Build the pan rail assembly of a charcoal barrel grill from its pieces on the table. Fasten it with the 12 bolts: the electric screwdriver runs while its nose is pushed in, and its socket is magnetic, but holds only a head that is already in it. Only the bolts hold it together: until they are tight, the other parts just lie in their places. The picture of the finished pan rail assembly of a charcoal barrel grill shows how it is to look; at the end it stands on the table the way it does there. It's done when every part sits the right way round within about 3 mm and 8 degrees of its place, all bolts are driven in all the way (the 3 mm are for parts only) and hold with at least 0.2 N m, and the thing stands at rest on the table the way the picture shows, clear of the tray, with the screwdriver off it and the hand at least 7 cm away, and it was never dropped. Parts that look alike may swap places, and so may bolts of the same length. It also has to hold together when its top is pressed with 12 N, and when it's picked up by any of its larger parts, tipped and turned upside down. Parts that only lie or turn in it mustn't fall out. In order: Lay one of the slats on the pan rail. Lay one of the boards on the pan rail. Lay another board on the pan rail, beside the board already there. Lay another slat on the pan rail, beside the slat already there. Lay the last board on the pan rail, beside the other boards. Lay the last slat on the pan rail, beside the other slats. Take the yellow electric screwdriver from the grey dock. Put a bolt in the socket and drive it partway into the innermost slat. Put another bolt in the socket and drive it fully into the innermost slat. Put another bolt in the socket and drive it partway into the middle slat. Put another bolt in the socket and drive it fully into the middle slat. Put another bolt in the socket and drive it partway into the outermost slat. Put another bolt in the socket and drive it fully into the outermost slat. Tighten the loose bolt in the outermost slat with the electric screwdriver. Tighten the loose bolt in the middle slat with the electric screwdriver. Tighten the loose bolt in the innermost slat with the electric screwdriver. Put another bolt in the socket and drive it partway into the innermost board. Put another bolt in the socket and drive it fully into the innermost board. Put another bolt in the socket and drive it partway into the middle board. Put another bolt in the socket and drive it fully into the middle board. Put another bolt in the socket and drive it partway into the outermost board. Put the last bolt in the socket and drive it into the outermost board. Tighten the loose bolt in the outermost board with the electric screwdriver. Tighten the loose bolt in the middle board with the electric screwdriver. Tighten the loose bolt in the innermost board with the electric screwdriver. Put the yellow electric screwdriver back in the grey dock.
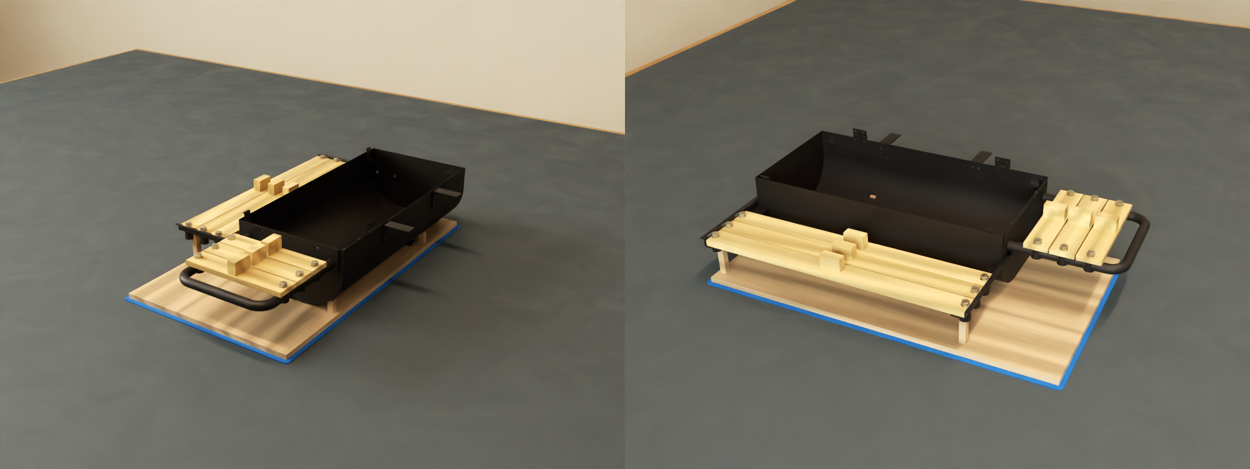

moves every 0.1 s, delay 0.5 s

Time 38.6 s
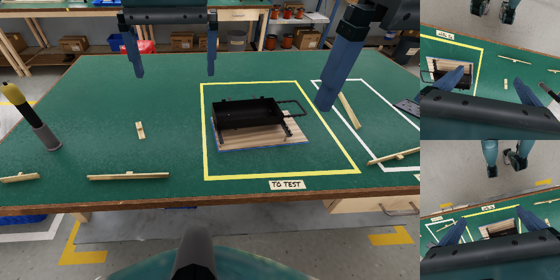C545 R549535298498600501400498494110e612485259 L487544333498600500400498491110e424515302

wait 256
R501500500
R504499501501501500500
R508498503501502500500
R513498504502504501500e507504490
R518498505502505502500
R523497505503506502500e512508483
R527497505503506502500e513510481
R530498505504507502500e515513479
R534500504503508503500e517518480
R536502503503508504500e518522479
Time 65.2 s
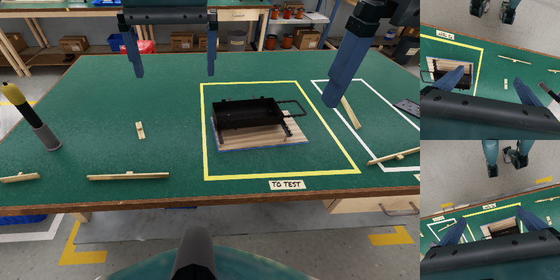C545 R552534299498600502400498497110e614486257 L487544333498600500400498491110e424515302

R536505503503507504500e519525480
R535509502502506505500e519529482
R534513501501505506500e518532485
R531517501501504506500e518536489
R526521502500502506500e516537494
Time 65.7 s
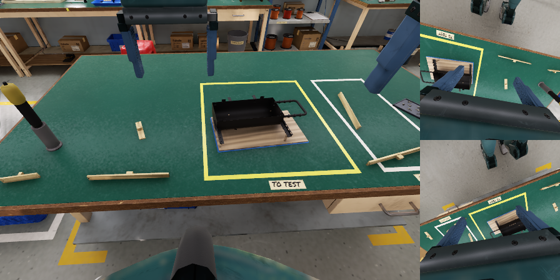C545 R566533302493599508401493509110e622493247 L487544333498600500400498491110e424515302

R520524503500500506500
R514527505499498505500
R508528507499495505500e508536510
R502528509498493504500e506533515
R496527510498492503500e504533521
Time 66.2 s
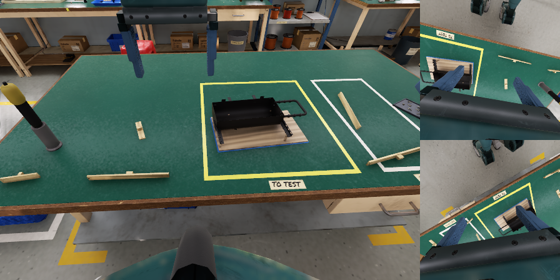C545 R584539303484598513404482519110e632509239 L487544333498600500400498491110e424515302

R490526512498490501500
R486523513499488499500e499526530
R483520514499487498500e496520531
R481517513499487497500e494514532 Le500500500
R480515513500487495500e493509532
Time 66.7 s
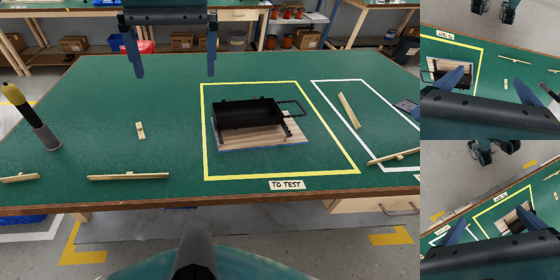C545 R590552307473596510405472513110e637530242 L487544333498600500400498491110e424515302

R480509514501486493500e491505535
R480505514501486492500e490498533
R484508510501488492500e490497527 Le501502500
R486505509501489492500e491495524
R488502509501491493500e491494521
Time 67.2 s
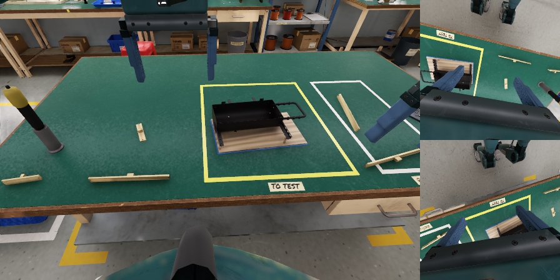C545 R583566313472596502404473495110e636544257 L487546333498600500400498491110e424516302

R489501508502492493500 Le501500500
R492502506502493493500e493493514
R495501505501494494500 Le501503499
R496498504501496496500e497488506
R497502501500498498500 Le501504500
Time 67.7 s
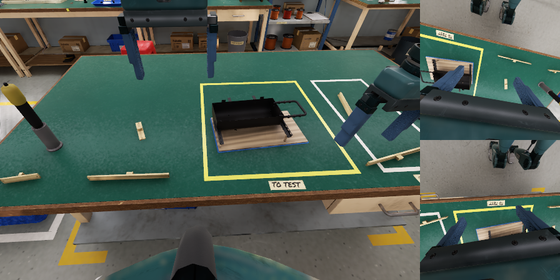C545 R574568319486599498405486472110e631543273 L487545333498600500400498491110e424515302

R499499501501499499500e500492500
Le501504499
R500498501e500496499
hold
hold
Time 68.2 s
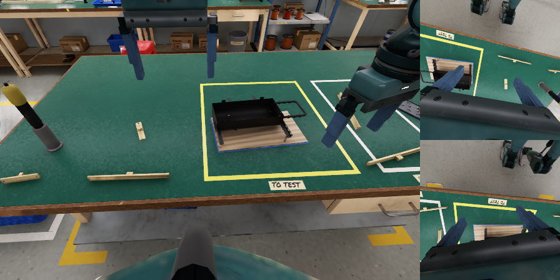C545 R570570322497600499408497461110e627541281 L487545333498600500400498491110e424515302

hold
hold
hold
hold
hold
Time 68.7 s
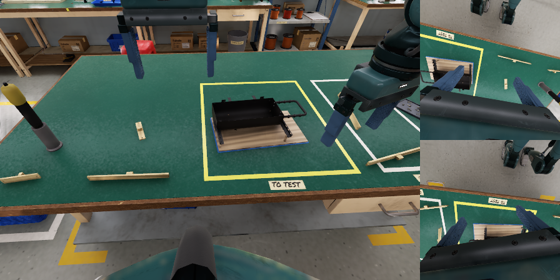C545 R570569322498600500408498460110e627539281 L487544333498600500400498491110e424515302

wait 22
B501498500
B503495500
B505490500
B507486500
B509482500
B511478500
B513475500
B514472500
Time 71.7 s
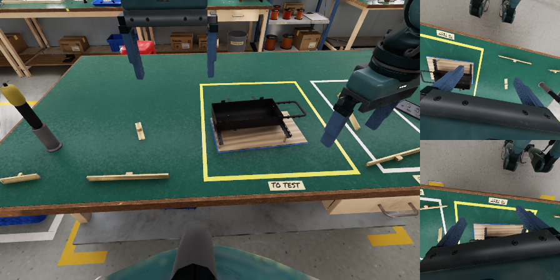C545 R570569322498600500408499460110e627539281 L487545333498600500400498491110e424515302

B516469501
B517467501
B518465500
B519463500
B520461500
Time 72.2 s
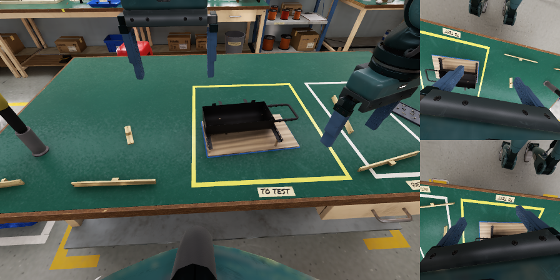C545 R570569322498600500408499460110e627539281 L487545333498600500400498491110e424515302

B520460500
B520460500
B520460501
B520460501
B520461500
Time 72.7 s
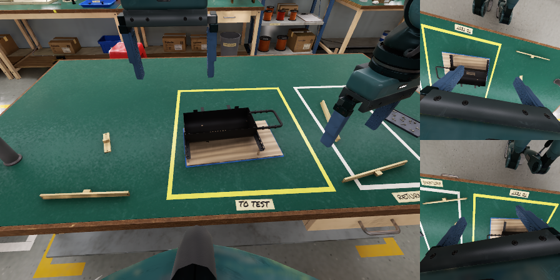C545 R570569322498600500408498460110e627539281 L487545333498600500400498491110e424515302

B520462500
B519464500
B517466500
B516469500
B515471501
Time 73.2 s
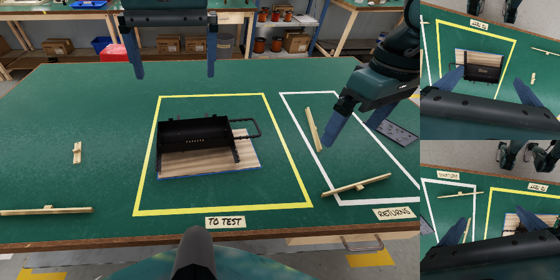C545 R570569322498600500408498460110e627539281 L487545333498600500400498491110e424515302

B513474501
B511478500
B509481500
B508485500
B506489500
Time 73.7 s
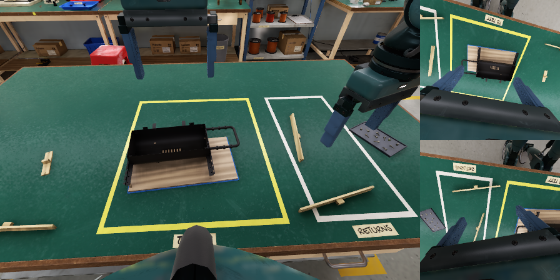C545 R570569322498600500408498460110e627539281 L487545333498600500400498491110e424515302

B504493500
hold
hold
hold
hold
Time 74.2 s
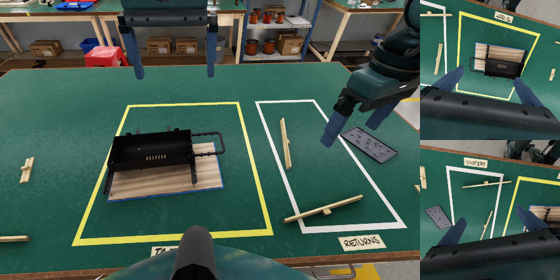C545 R570569322498600500408498460110e627539281 L487545333498600500400498491110e424515302

hold
hold
hold
hold
hold
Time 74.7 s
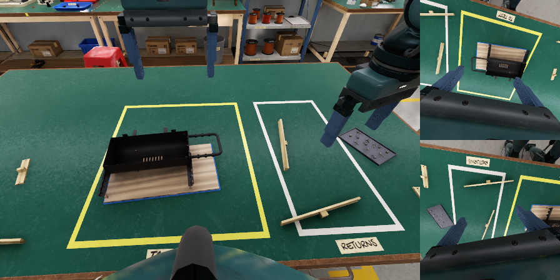C545 R570569322498600500408498460110e627539281 L487545333498600500400498491110e424515302

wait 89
R500500500500500500460 L499500500500500500460
R500502503500501500460 L493503501500497500460e493497497
R500503506500502500460 L485507502500493500460e485493492
R499506511500503500460 L473512502500488500460e474490486
R499507515500504500460 L463516502500484500460
R498510520500505500460 L456519503500481500460e463505484
R497513525500506500460 L454522504500480500460
R497515527500507500460 L454522504500480500460
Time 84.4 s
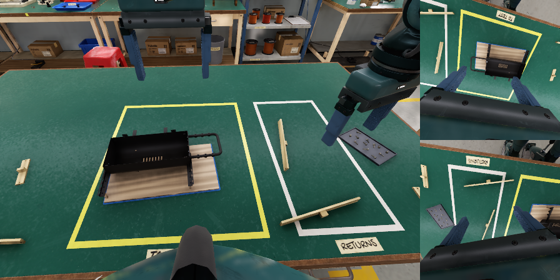C545 R570570323498600500408498461096e627539281 L485546333498600500401498488095e423515301

R498514527500508500465 L453522503500479500500
R498513526501507500500 L453521503500479500500
R498513526501507500500 L453520503500480500500
R498514527500507500500 L452520504500480500500
R497514527500508500500 L452520505500479500500e477510479
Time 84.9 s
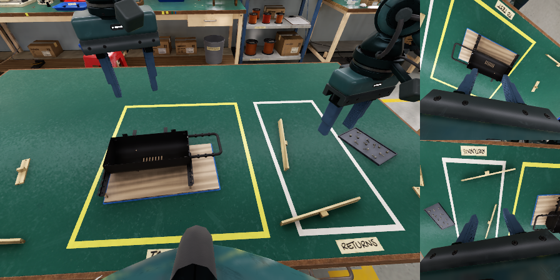C545 R569574333498600500405498469051e624540285 L465555334498600500409498458050e407515293

R497514528501508500500 L452521505499479500500
R498513528501507500500 L453520504500480500500
R499514528500507500500 L452521503500480501500
R498515528500507500500 L451520504500480501500
R498516528501507499500 L452521504500479500500
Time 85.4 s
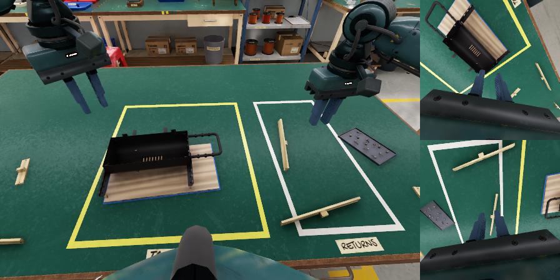C545 R567582347498600500402498482021e617543293 L441566335499600499431499428024e391523283

R497516528501507500500 L452522504500479500500
R497515528501508500500 L453522503500480500500
R497514528500508500500 L455521503500480501500
R498514527500507500500 L454520503500480501500
R498514526501507500500 L453519504500479500500
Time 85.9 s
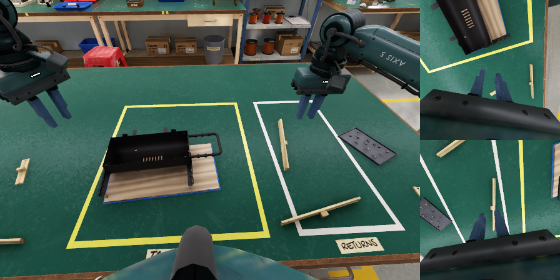C545 R566589362498600500400498495021e609545300 L416576337499600498462498408024e381528273

R498515522501506499500 L452520504500479500500
R498515517501504499500 L453521504501480500500
R499516511500503500500 L454521503501480501500
R500516507 L455521503500480501500
R500516504 L464522503500484501500
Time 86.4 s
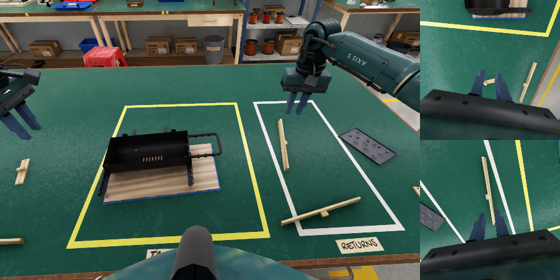C545 R564597376498600500400498509021e597547308 L392587339500600498498498400024e377534266

R500517502501501500500 L474524503500489500500
R500517500 L485527502500494500500
R500516499 L493528500
R500512499 L499525500
R500509499 L500519500e501503502
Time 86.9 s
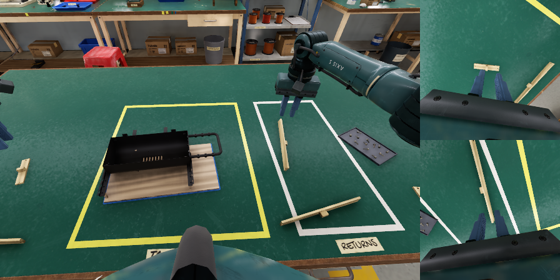C545 R563605383498600501401498515021e587550312 L368598341501600498534498406024e377538266

R500504500e498500500 L501511501
L500504501e500500500
Re499496501
Le499504497
hold
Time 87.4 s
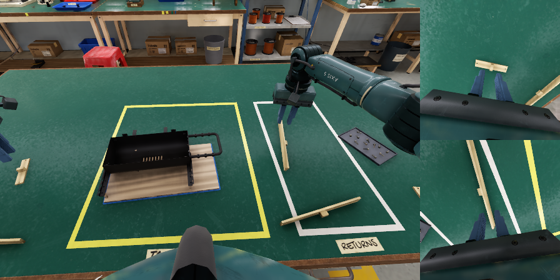C545 R564612383498600501401498516021e587553312 L362612341501600498541497409024e379543270

L500501499
hold
hold
R500500500
hold
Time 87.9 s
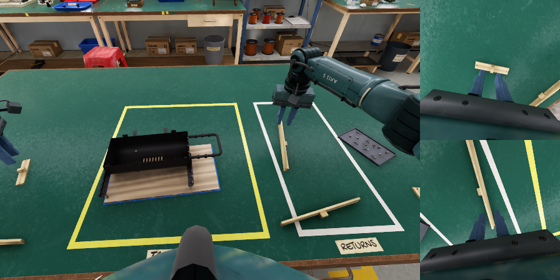C545 R564614383498600502401498516021e587554312 L362614342501600498541498409024e379543271

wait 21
L500505498
L501511496
L501516496
L501517497
L501516498
L501515498501501500500
L500512499
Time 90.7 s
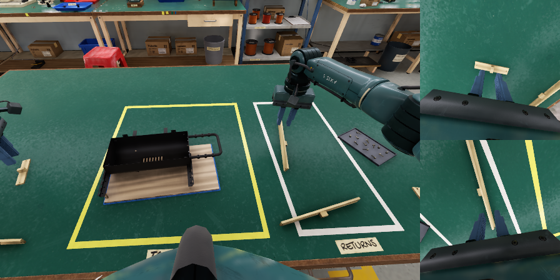C545 R563614383498600501401498516021e586554312 L362615341501600498541498409024e379544270

L500510500
L500506501
hold
hold
L500500500500500500476
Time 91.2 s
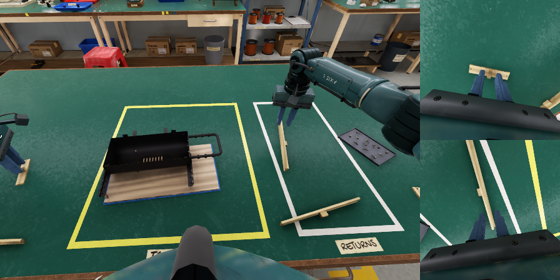C545 R563614383498600501401498516021e586554312 L363623340501600498541498409024e379547270

hold
hold
hold
hold
hold
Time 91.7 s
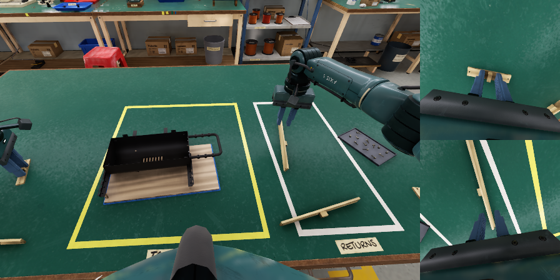C545 R563614383498600501401498516021e586554312 L363626340501600499540498408024e379548270

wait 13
L500495500
L499486500
L499474500
L500462501
L503456500
L510455501
